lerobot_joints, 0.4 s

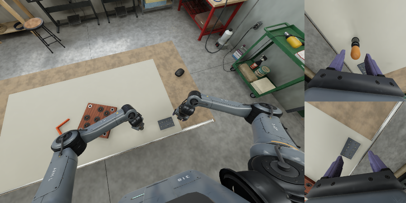R joints 33 55 -66 111 -74 -36 4, 321 -271 232, 0 1 -100, -77 -64 -1, 77. L joints 53 17 -93 86 -72 -34 25, 359 47 192, 0 1 -100, 77 -64 0, 60. Torso joints 676. Base. Camera 213 -17 1024, 35 -11 -93, -30 -95 0
{"right_j1.pos": 32.9, "right_j2.pos": 55.3, "right_j3.pos": -66.3, "right_j4.pos": 110.7, "right_j5.pos": -74.1, "right_j6.pos": -36.4, "right_j7.pos": 3.6, "right_grip.pos": 81, "left_j1.pos": 52.9, "left_j2.pos": 17.4, "left_j3.pos": -93.4, "left_j4.pos": 86.4, "left_j5.pos": -71.9, "left_j6.pos": -34.1, "left_j7.pos": 24.7, "left_grip.pos": 64, "t1.pos": 676.4, "forward.pos": 0.0, "left.pos": 0.0, "turn_left.pos": 0.0}

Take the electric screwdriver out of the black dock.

{"right_j1.pos": 32.9, "right_j2.pos": 55.3, "right_j3.pos": -66.3, "right_j4.pos": 110.8, "right_j5.pos": -74.2, "right_j6.pos": -36.3, "right_j7.pos": 3.6, "right_grip.pos": 81, "left_j1.pos": 49.0, "left_j2.pos": 15.8, "left_j3.pos": -94.5, "left_j4.pos": 78.3, "left_j5.pos": -64.2, "left_j6.pos": -34.7, "left_j7.pos": 16.2, "left_grip.pos": 64, "t1.pos": 675.8, "forward.pos": 0.0, "left.pos": 0.0, "turn_left.pos": 0.0}
